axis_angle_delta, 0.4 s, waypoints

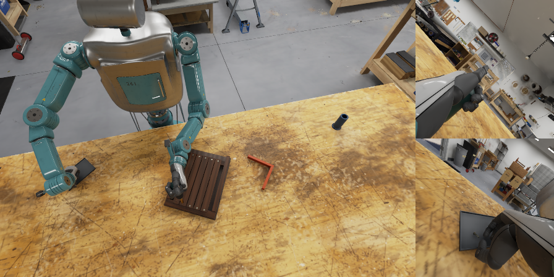R 490 -371 8, 1 -14 -99, -100 -9 0, 3, tips 18 34 107, 18 60 108, 6 44 74. L 726 84 260, 67 -74 5, -74 -67 -4, 0, tips 65 -95 80, 22 -32 66, 5 -29 64. Base. Camera 965 223 961, -54 6 -84, 14 99 -3

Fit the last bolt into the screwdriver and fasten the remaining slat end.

right position: 0.0 0.0 0.0; gripper: 0.3; thumb: 0.0 0.0 0.0; index: 0.0 0.0 0.0; middle: 0.0 0.0 0.0
left position: 0.0 -0.1 -0.5; rotation: 0.83 0.56 -0.01 0.3; thumb: 0.0 -0.1 0.0; index: 0.0 -0.3 -0.4; middle: 0.0 -0.5 -0.6
